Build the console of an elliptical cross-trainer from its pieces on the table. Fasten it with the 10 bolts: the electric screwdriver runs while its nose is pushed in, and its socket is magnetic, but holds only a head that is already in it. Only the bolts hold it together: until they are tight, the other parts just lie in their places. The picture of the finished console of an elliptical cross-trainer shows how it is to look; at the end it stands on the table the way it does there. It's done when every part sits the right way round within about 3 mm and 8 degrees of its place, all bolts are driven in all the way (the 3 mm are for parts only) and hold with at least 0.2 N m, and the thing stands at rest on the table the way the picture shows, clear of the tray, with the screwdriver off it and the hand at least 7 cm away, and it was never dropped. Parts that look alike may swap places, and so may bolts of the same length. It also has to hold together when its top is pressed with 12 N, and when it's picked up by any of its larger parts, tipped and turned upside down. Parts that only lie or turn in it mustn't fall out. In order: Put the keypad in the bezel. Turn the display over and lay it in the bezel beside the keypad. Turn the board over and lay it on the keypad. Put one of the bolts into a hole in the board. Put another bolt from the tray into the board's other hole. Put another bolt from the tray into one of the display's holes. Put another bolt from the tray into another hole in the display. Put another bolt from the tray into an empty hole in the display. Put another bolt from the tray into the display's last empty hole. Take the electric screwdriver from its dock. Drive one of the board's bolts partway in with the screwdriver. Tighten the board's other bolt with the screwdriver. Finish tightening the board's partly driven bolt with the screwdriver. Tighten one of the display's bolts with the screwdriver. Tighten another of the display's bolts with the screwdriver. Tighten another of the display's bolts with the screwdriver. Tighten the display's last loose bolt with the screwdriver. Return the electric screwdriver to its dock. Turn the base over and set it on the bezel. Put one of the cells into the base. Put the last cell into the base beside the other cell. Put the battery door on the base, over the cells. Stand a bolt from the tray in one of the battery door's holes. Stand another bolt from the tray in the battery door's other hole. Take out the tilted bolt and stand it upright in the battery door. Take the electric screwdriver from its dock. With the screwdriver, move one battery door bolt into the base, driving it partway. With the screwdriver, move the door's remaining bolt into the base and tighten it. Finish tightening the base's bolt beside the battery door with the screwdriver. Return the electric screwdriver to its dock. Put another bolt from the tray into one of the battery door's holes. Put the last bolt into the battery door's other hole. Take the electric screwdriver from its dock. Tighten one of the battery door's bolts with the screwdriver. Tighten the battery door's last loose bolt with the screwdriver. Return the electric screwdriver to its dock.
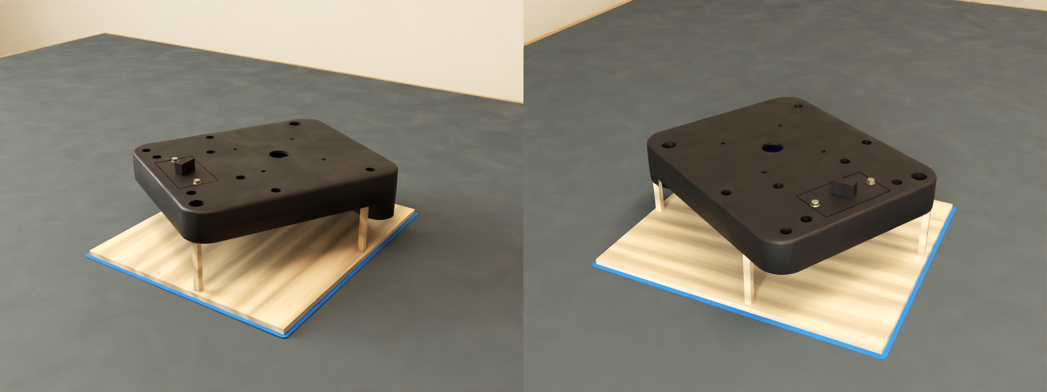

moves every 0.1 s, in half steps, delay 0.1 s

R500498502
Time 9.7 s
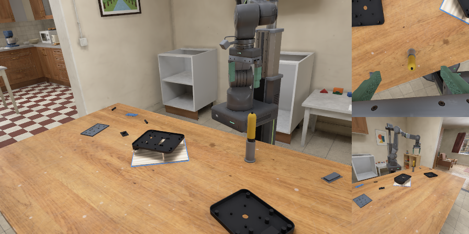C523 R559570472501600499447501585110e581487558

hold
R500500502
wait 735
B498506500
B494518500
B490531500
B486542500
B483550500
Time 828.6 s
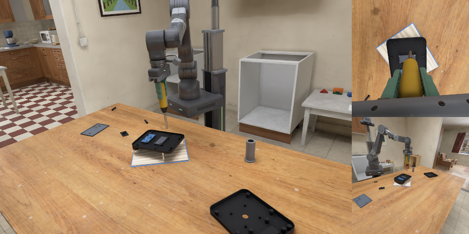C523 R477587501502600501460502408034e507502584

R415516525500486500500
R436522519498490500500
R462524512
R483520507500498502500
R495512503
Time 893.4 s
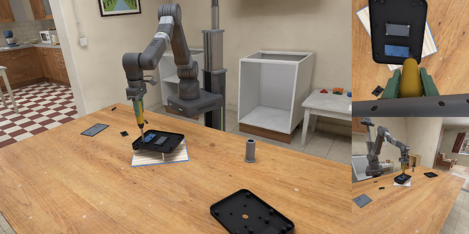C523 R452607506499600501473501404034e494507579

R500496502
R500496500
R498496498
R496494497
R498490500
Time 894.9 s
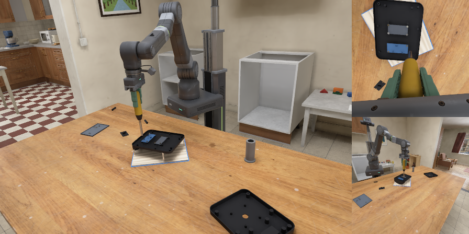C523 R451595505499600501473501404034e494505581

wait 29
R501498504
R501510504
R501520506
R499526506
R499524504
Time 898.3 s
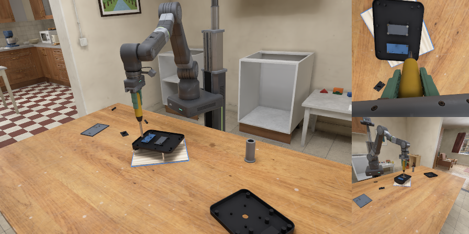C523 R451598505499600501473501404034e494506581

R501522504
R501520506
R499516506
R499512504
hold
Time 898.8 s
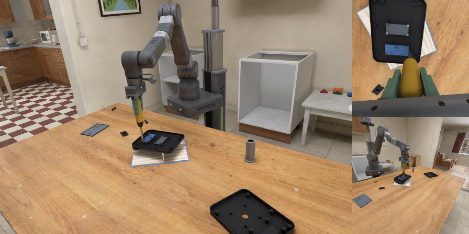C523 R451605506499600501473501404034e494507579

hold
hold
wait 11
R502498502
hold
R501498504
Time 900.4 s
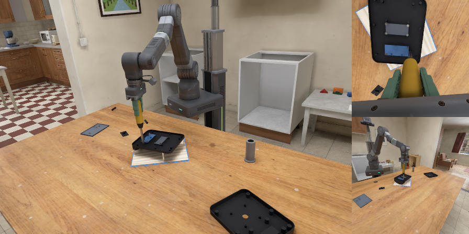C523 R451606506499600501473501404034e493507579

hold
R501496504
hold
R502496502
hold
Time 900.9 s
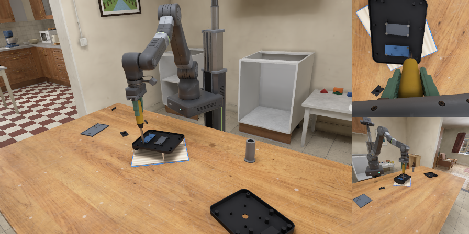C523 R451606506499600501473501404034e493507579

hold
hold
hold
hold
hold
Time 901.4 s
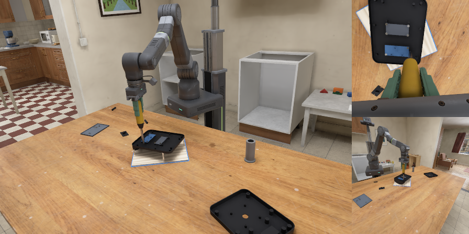C523 R452606506499600501473501404034e494507579

hold
hold
hold
hold
hold
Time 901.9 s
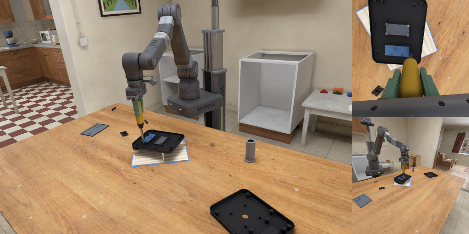C523 R451606506499600501473501404034e494507579

hold
hold
R499496504
hold
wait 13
R500496500
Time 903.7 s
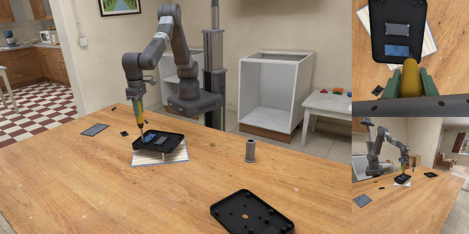C523 R451606506499600501473501404034e493507579

R498496498
R498498498
R498496500
R500492502
R502486502
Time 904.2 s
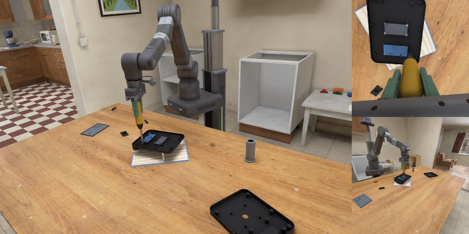C523 R451606505499600501473501404034e493508578

R502478502
R501472504
R499462504
R499454504
R501462504
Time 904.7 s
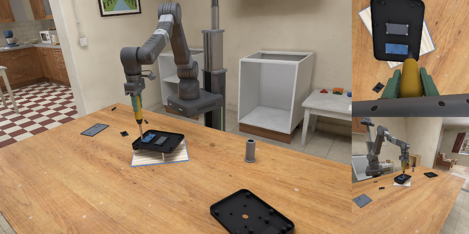C523 R451599506499600501473500404034e494506580

R501476504
R500486502
hold
hold
hold
hold
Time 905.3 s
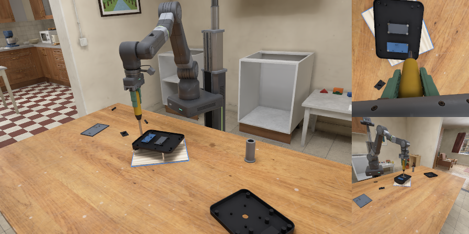C523 R451595506499600501473501404034e494505582

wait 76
R503496507
R508496511502502502500
R512494514504504503500
R512494512504504503500
R510496512504504503500
R512496512506504503500
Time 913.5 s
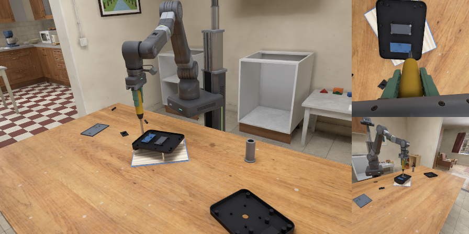C523 R453595508497600503470502404034e496504583

R514496514506506503500
R512496514504506503500
R512496514504504503500
R512498514504504503500
R514498514503504505500
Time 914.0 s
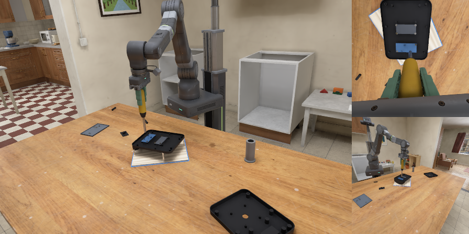C523 R456595511495600508466506406034e498503584

R514498514504504503500
R512496514504504503500
R510498514504504503500
R512498514504504503500
R512498514504506503500
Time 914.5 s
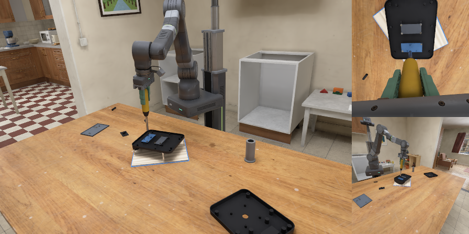C523 R459596514492599512462508408034e500502585

R512496514504506503500
R512496514504504503500
R510498514504504503500
R508498511504504503500
R505496509504502503500
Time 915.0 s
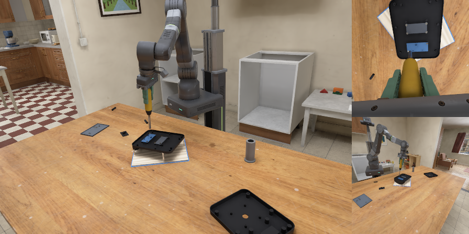C523 R462596517491598516457510410034e502501586

hold
hold
R502498502
hold
hold
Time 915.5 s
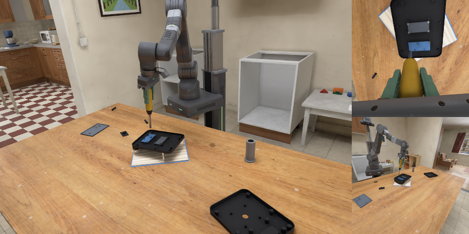C523 R463596518490598518457512411034e502501585

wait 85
R499498504
R495506507
R490516511
R493522509
R497524508
R499522508
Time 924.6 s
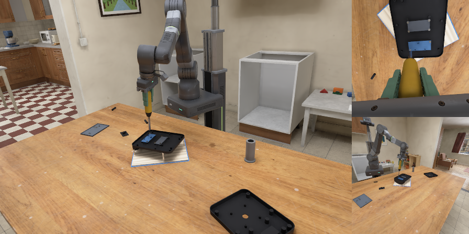C523 R461600519490598518457512411034e501502585

R499516506
hold
R501498504
R501496504
hold
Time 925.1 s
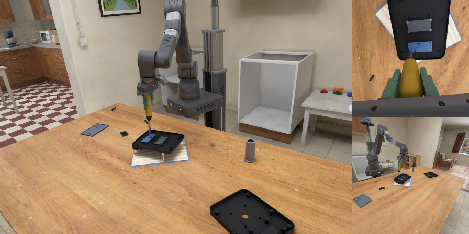C523 R461604520490598518456512411034e501503584

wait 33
R499500504
R499504504
hold
hold
hold
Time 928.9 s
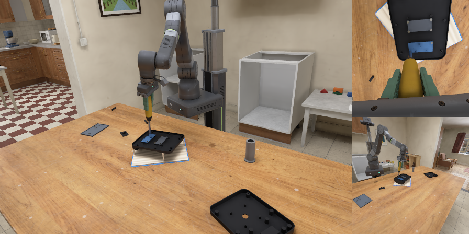C523 R461605520490598518456512411034e501503583

hold
hold
hold
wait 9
R499496504498500500500
R498496510494500497500
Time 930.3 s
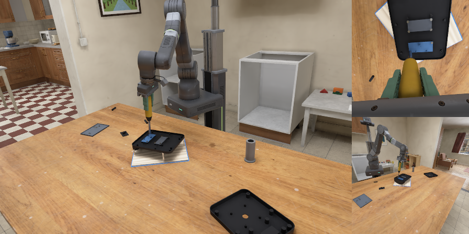C523 R461605520490598518456512411034e501503583

R496494516491500495500
R493492519487500494500
R491492519487500494500
R491494519489500492500
R491494519489500492500
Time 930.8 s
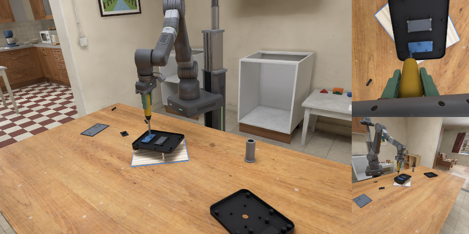C523 R459605524494599509457505410034e499499589

R493496517491500495500
R496496512492500497500
R497496506
R499496504
hold
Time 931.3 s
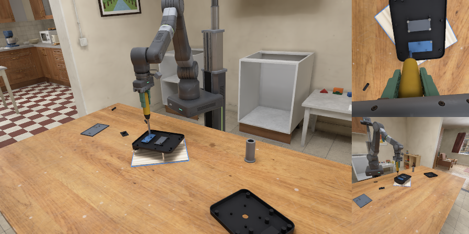C523 R457604526499600501457501410034e498497594

hold
hold
hold
hold
hold
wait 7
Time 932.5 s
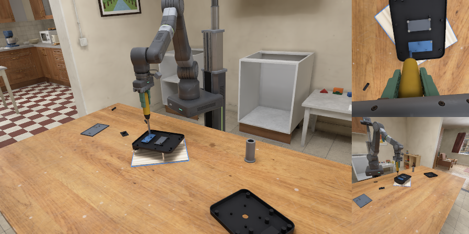C523 R457604526499600501457501410034e498497594

hold
hold
hold
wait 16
R499494504
R501492504
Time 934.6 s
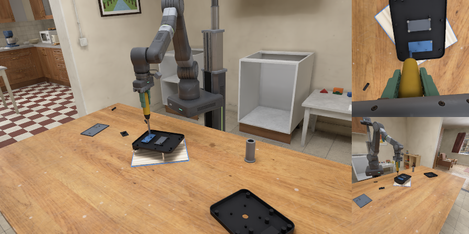C523 R457604526499600501457501410034e498497594

hold
hold
R499496504
hold
hold
hold
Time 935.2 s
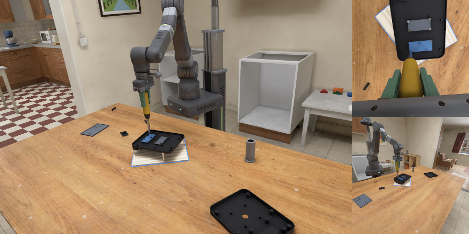C523 R457604527499600501457501410034e498497594

hold
hold
hold
hold
hold
hold
hold
hold
R501498504
R501500504
R501500504
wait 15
R500500502
hold
R500498502
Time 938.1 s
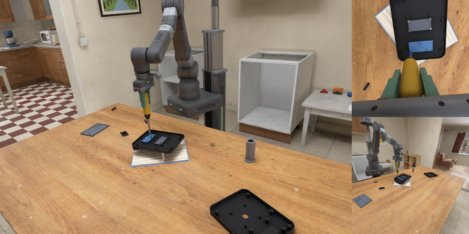C523 R457604527499600501457501410034e498497594

R498498502
R498498500
hold
R502498500
hold
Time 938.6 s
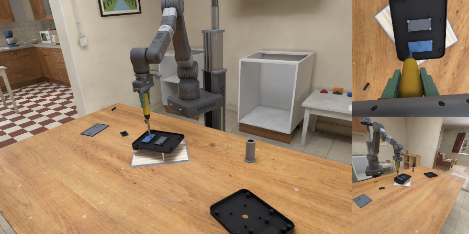C523 R457605527499600502457501410034e498497594

R504498503
R501498504
hold
R499498504
hold
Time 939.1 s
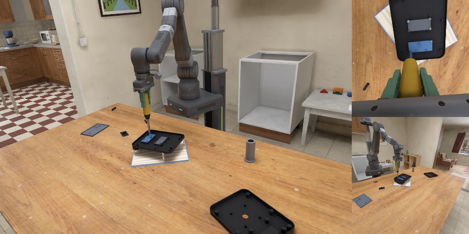C523 R457605527499600501457501410034e498497594

hold
R500498502
hold
hold
R502496502
hold
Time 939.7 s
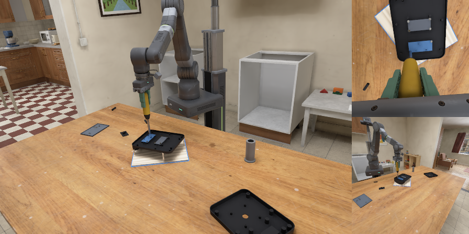C523 R457605527499600501457501410034e498497594

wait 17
R500498502
hold
R502498502
hold
hold
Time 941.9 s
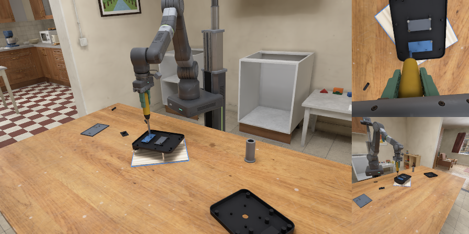C523 R457605527499600502457501410034e498497594

hold
hold
R499498504
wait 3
R502496502
hold
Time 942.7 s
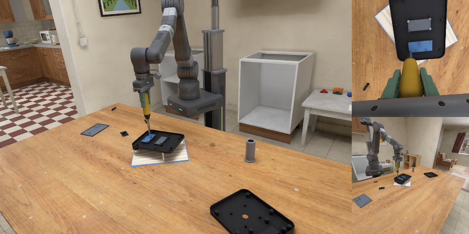C523 R457605527499600501457501410034e498497594

hold
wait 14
R499498504
hold
hold
hold
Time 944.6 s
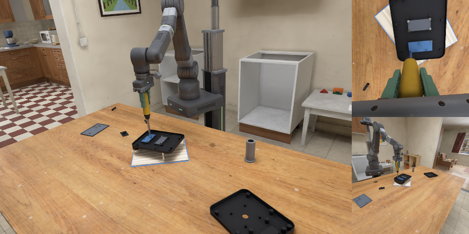C523 R457605527499600501457500410034e498497594

R502498502
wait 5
R499496504
hold
hold
hold
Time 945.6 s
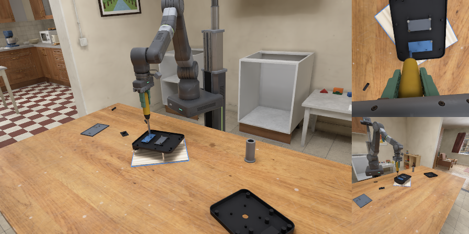C523 R457605527499600501457500410034e498497594

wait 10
R502496502
R504494503
R504492503
R502494502
R500498502
hold
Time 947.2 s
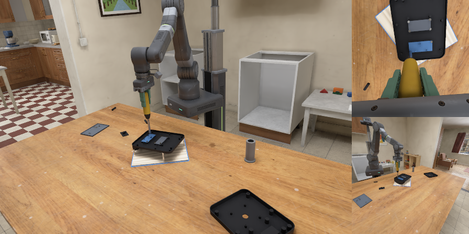C523 R458604527499600501457501410034e498497594

R501498504
hold
hold
hold
hold
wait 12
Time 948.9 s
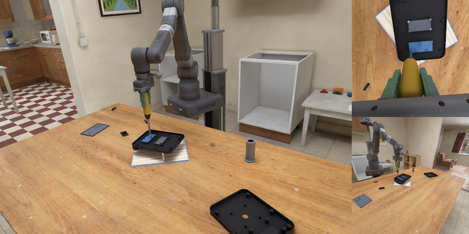C523 R458604527499600501457501410034e498497594

hold
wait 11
R500498502
hold
hold
hold
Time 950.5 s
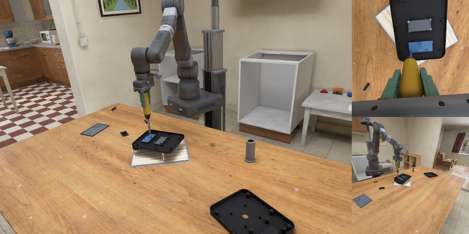C523 R458604527499600501457501410034e498497594

hold
hold
hold
hold
hold
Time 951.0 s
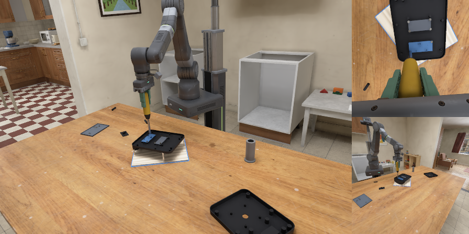C523 R458604527499600501457501410034e498497594

hold
hold
hold
hold
hold
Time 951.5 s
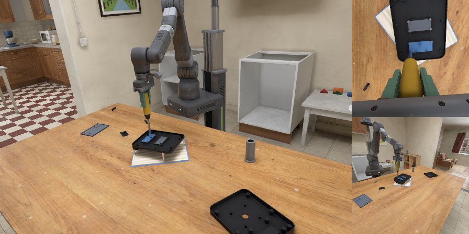C523 R458604527499600501457501410034e498497594

hold
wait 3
R499498504
R498498502
hold
hold
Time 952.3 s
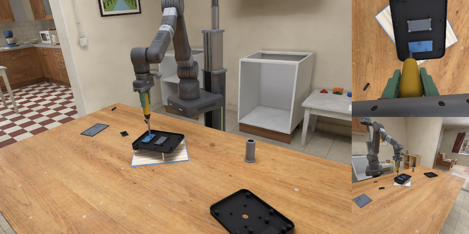C523 R457604527499600501457501410034e498497594

hold
R502496502
hold
R504496503
hold
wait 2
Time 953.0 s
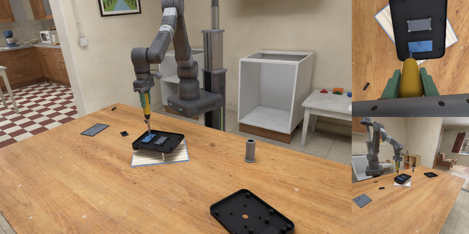C523 R458604527498600501457501410034e498497594

hold
hold
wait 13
R500498502
hold
hold
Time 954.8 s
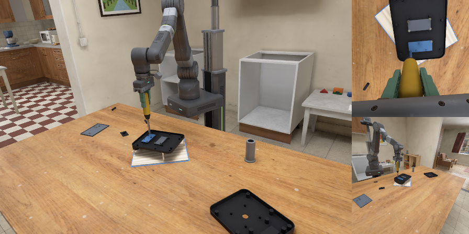C523 R457605527498600502457501410034e498497594

hold
hold
hold
R501498504
hold
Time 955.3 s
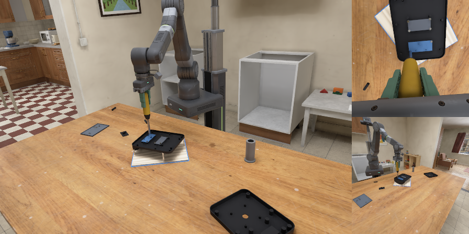C523 R457605527498600502457501410034e498497594

hold
hold
R500496502
hold
hold
hold
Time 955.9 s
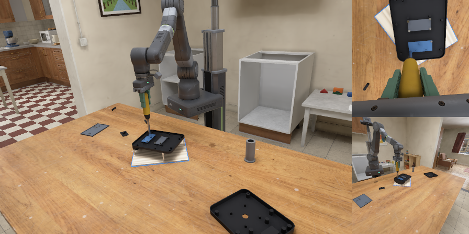C523 R457605527499600501457501410034e498497594

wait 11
R502500502
R502504502
R502510502
R499510504
hold
R500506502
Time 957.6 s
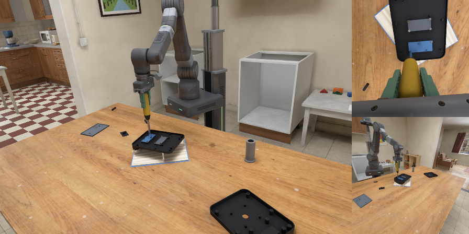C523 R457605527498600501457501410034e498497593

R502508502
hold
hold
hold
R500508502
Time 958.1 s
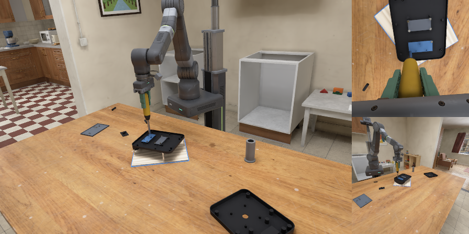C523 R457606527498600501457500410034e498497593

hold
hold
hold
hold
hold
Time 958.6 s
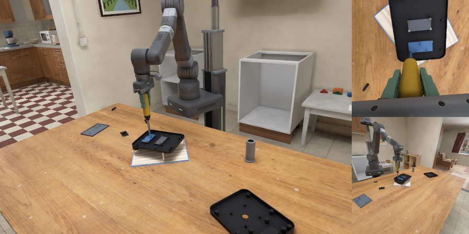C523 R457606527499600501457501410034e498497593

R502508502
hold
hold
R499508504
hold
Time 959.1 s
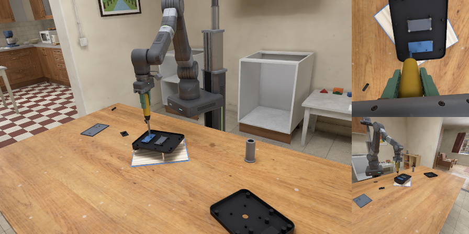C523 R457606527498600501457501410034e498497593

hold
R502508502
hold
hold
R500508502
